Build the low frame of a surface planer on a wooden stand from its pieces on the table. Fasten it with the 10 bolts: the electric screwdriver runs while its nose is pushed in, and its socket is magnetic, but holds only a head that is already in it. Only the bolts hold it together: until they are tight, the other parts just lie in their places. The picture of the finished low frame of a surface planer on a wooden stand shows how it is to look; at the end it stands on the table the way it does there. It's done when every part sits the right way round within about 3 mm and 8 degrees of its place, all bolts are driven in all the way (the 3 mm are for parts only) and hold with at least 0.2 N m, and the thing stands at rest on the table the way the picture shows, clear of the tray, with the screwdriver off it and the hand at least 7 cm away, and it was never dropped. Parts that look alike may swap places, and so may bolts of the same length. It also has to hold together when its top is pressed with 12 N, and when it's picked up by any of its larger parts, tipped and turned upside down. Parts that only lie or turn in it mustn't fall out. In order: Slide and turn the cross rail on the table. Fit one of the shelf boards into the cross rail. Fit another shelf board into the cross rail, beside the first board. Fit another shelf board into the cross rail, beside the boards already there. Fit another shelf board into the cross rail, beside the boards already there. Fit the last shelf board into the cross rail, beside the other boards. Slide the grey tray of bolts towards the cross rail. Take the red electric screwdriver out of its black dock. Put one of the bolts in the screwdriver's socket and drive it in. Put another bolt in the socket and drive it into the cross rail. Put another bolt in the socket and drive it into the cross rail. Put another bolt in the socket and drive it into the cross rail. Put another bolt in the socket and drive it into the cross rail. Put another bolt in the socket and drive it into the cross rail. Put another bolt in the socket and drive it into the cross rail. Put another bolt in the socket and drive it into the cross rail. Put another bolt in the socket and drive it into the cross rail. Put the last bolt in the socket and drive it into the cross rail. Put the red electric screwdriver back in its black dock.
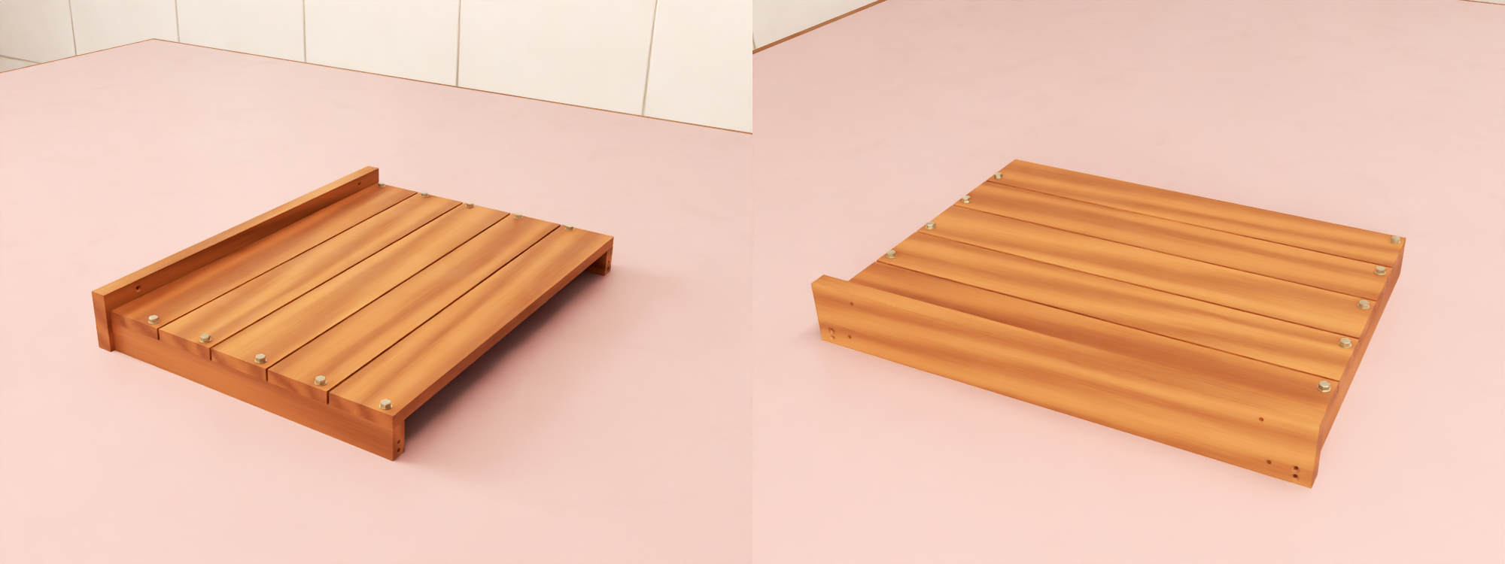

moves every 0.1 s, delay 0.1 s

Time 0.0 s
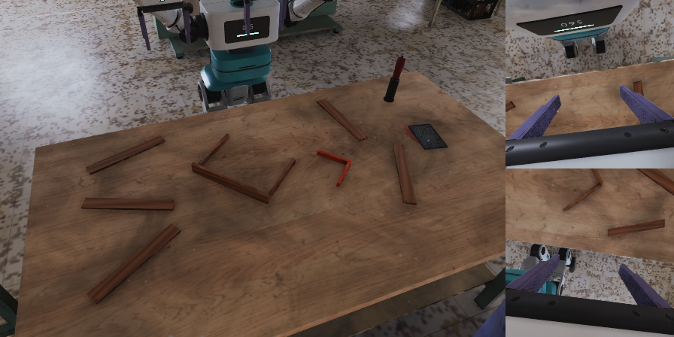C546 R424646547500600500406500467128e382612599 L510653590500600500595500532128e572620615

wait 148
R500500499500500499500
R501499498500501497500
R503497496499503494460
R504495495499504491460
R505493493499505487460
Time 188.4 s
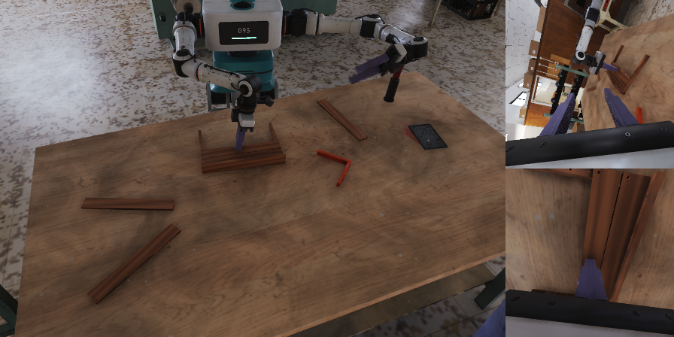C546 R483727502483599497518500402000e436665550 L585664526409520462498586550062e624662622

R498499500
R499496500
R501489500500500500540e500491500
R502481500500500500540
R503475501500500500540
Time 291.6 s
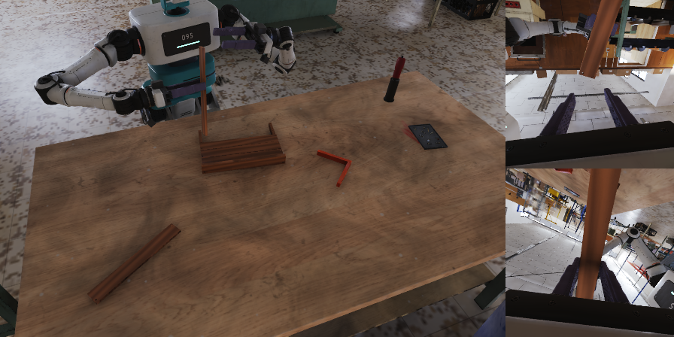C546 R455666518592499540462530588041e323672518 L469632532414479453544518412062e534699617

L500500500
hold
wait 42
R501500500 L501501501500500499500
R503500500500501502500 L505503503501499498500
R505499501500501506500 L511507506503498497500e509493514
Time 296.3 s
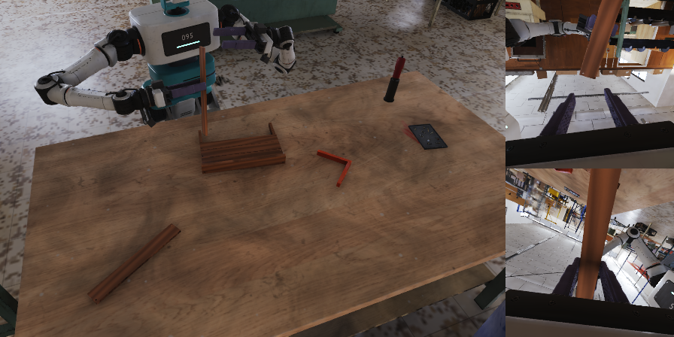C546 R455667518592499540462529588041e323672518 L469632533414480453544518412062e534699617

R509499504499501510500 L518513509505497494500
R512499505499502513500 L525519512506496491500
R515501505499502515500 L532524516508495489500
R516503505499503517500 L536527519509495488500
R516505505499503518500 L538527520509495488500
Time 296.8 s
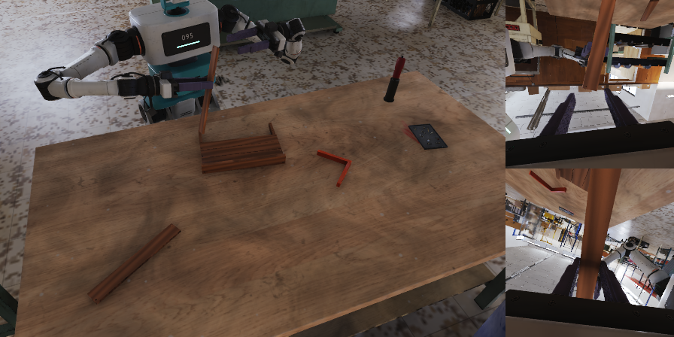C546 R462667520590520537459521588041e328665514 L482642539416499445554520418062e541694630

R515507505498504518500 L538527520510495488500e509482535
R515510505498505517500 L537527521510495487500
R515512505498505517500 L536528521509494487500
R515514504499505518500 L536529519509494488500
R515516503498505517500 L537528519510495488500
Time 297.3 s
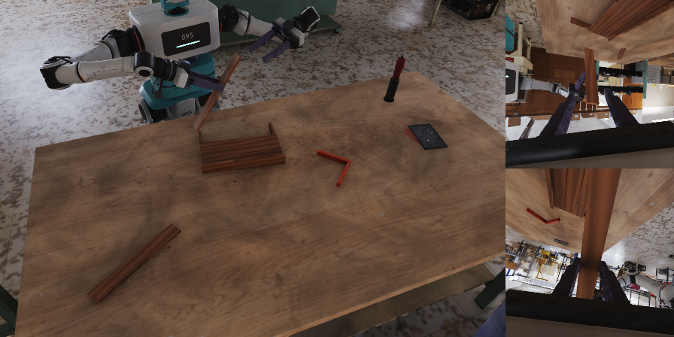C546 R470672523581551530460510591041e340651508 L503658550426528439567519428062e545686649

R515518504498506517500 L538527520510495487500
R514519504498506517500 L538526520510494487500
R513520504497506517500 L537526521510494488500
R513522503496507516500 L536526522509495487500
R513524503496507516500 L537526523509495487500e497483521
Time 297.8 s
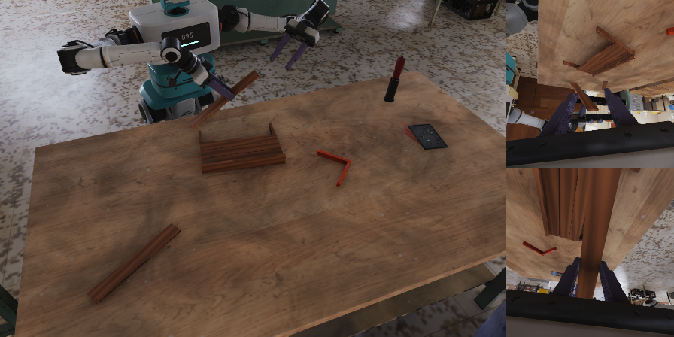C546 R478683524562576519469501595041e359637506 L524672561442555439578514439062e545678661

R512525504496507516500 L540526524510494488500
R512527505496507516500 L541526523510494488500
R513530504496508515500 L539525522509494488500
R513534503495508515500 L535523520508495489500
R513535503495507515500 L529519516507496491500
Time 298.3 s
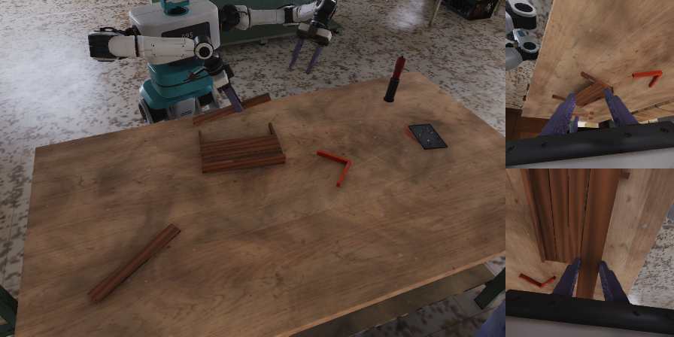C546 R485698526538592506483501598041e383628510 L546687573464575445586504449062e543670671

R512534503495506513500 L521514510506497493500
R509529503496505510500 L512508506
R505520503497504507500 L505503502501499498500
R503511502498503504500
hold
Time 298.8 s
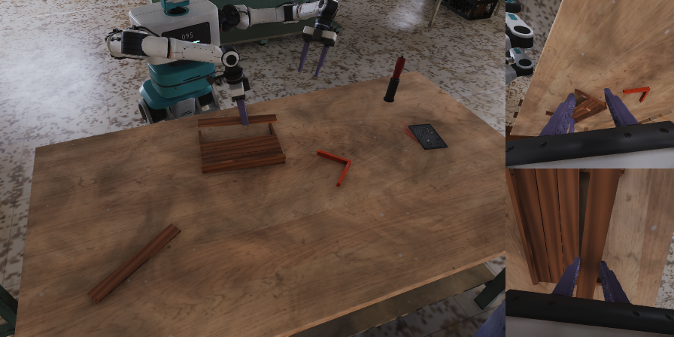C546 R490713528518598497492505600041e405631517 L554692577473582449588500453062e543668673

hold
hold
hold
hold
R500500500
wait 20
R499502501
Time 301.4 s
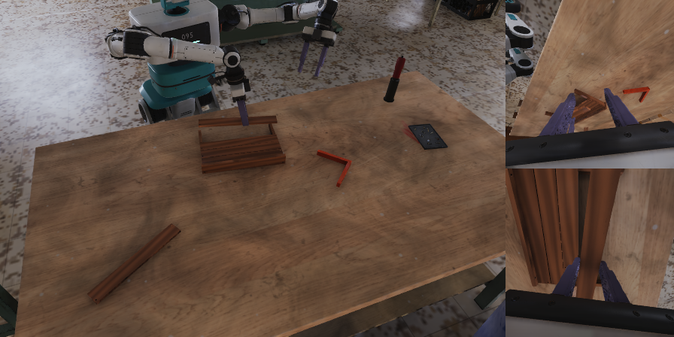C546 R490714528518598496493505600041e406631518 L554692577473582449588500453062e543668673

R499505501500500501500
R499510501
R499515501
R499518501
R499517501
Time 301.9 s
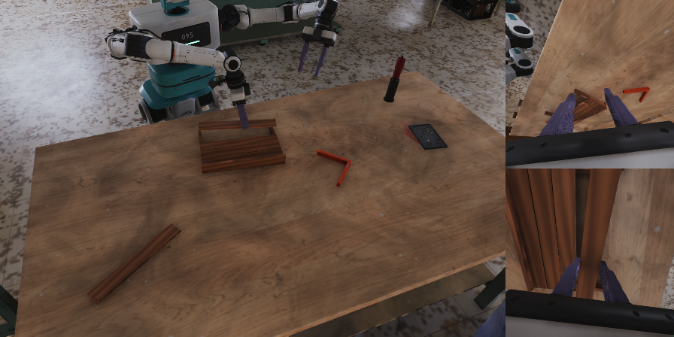C546 R490719529517599496493505600041e407633518 L554692577473582449588500453062e543668673

R499515501
R499513501
R500511499
R501508498
R500506498
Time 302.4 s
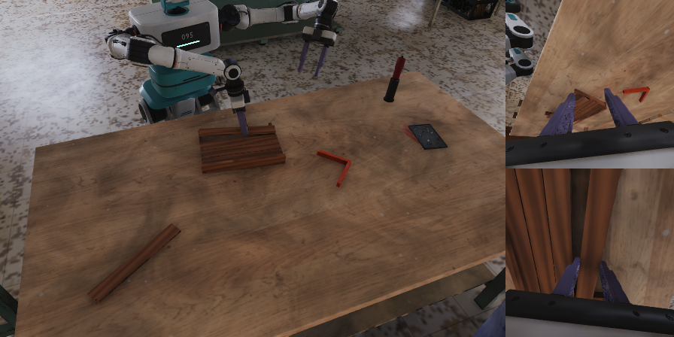C546 R490727528517599496492505600041e408636517 L554692577473582449588500453062e543668673

R500504499
R501502499
hold
R500501500
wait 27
R500502500501500500515
R500502500501500500504
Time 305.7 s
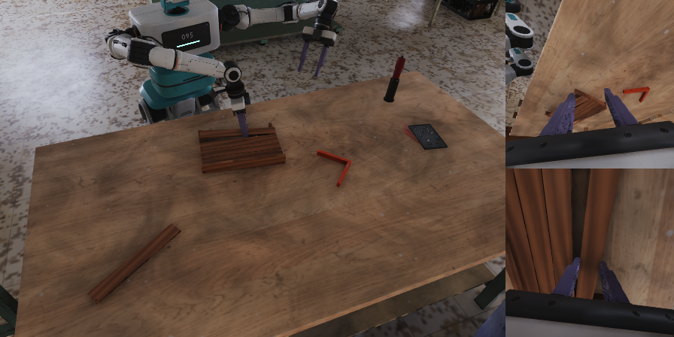C546 R490728528517598496492505600041e409637517 L554692577473582449588500453062e543668673

hold
R500500500
R500497500
R500493500499499500500
R501492501e500492504
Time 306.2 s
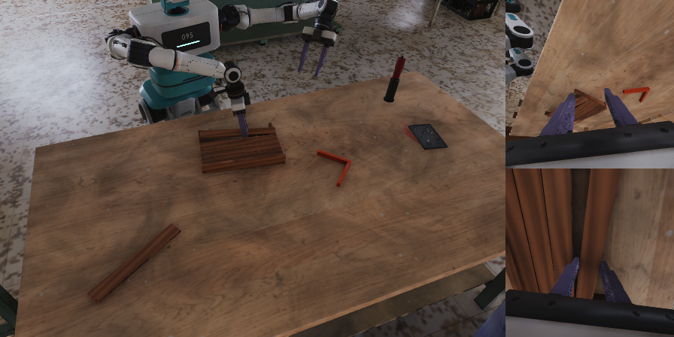C546 R490728528517599497492504600045e409638516 L554692577473582449588500453062e543668673

R502492503497498500500
R502492504496496500500
R503494505495495499500
R503497506494495499480
R502499505495496500500
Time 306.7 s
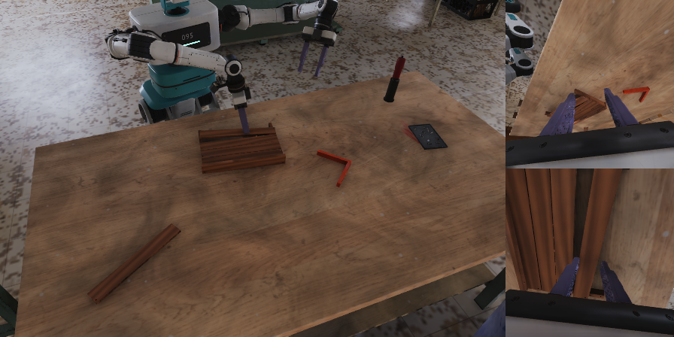C546 R491724530518598492487511599045e410633519 L554692577473582449588500453062e543668673

R502500504497498500500
R501501502499499500500
R500501501
R500503500
R500505500
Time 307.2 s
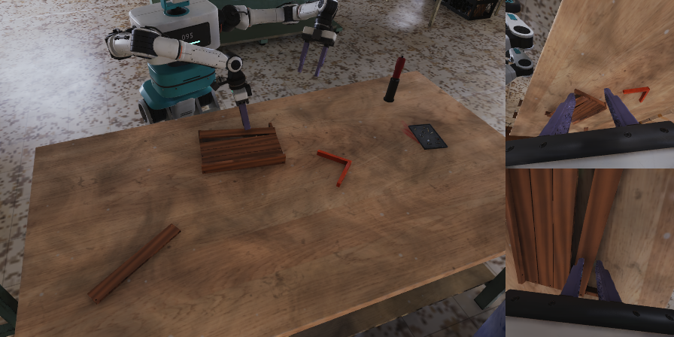C546 R492724532518598488482516597025e412632521 L554692577473582449588500453062e543668673

R500506500
R499507500
R500507500
R501505499
R501503497
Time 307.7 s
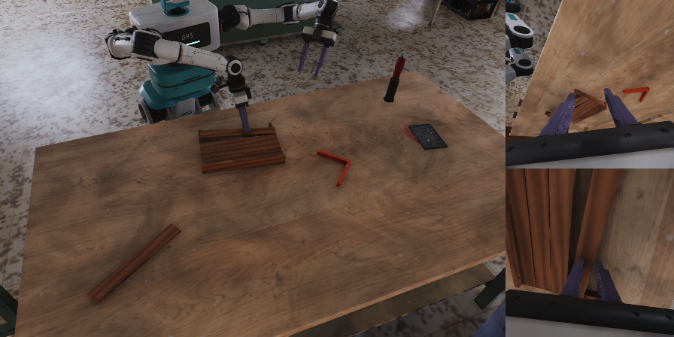C546 R492727531518598488483516597025e412633521 L554692577473582449588500453062e543668673

R502503496
R502503494
R501504492
R501504493
R501504493
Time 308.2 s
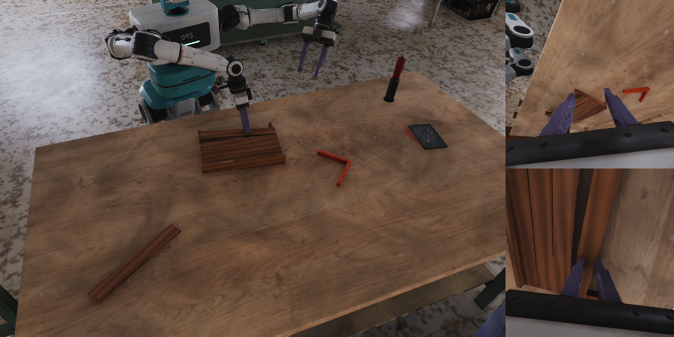C546 R492727530518598488483516597025e412634520 L554692577473582449588499453062e543668673

R502505494
R502505495
R502505496
R501505497
hold
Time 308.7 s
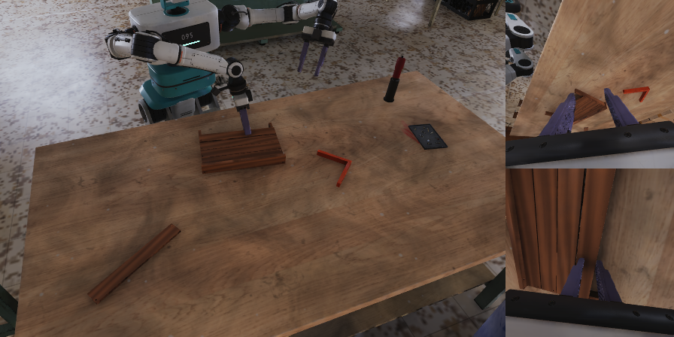C546 R492727527518598487483516597026e412635520 L554692577473582449588499453062e543668673

R501504499
R501505500
R501504501
R500503502
R500501502
R499496502
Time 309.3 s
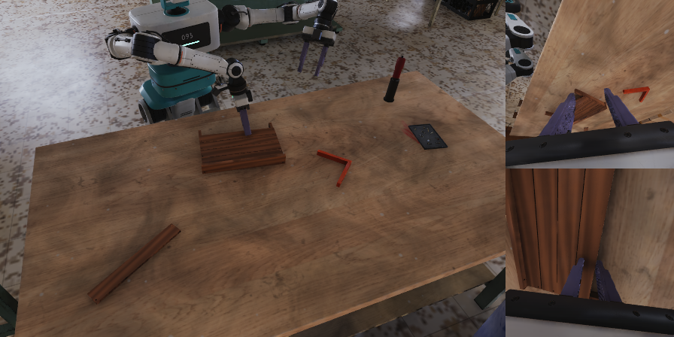C546 R492727527518597487483516597026e412635520 L554692577473582449588500453062e543668673

R497490502501500500536
R495483500503500500500
R492477498504500500500
R488469497506500501500
R485463498507500502500
